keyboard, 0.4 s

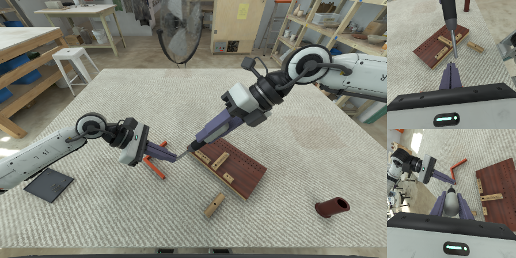R 35 307 242, -64 77 -4, 72 61 33, 34. L -76 438 254, 71 70 3, 4 1 -100, 2. Base. Head 0 48. Camera 553, 0 74 67, 100 0 0

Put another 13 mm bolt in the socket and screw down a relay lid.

R> a1 f2 x34 L> a8 r2 s11 q2 x1
